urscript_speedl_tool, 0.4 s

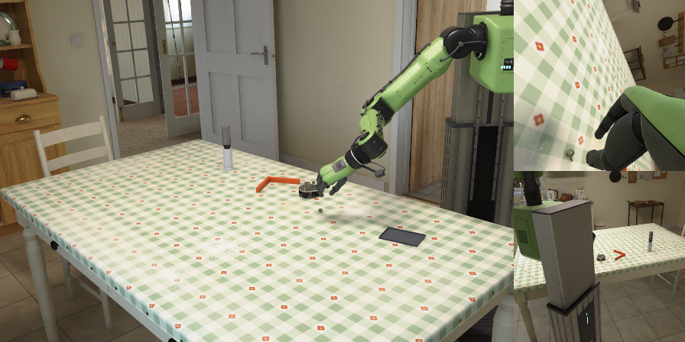R 194 605 1552, -19 82 54, -94 0 -34, 9, tips 15 29 125, 15 64 126, 6 43 74, -10 40 66. Base. Camera 686, -2 32 95, 100 5 0

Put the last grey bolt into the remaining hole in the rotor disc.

speedl(in_tool([0.000, 0.008, 0.077, 0.10, 0.04, 0.15]), a=5)
rq_move(231)
set_thumb([0.000, 0.000, 0.000])
set_index([0.000, 0.000, 0.000])
set_middle([0.000, 0.000, 0.000])
set_ring([0.000, 0.000, 0.000])
set_base([0.000, 0.000, 0.000])
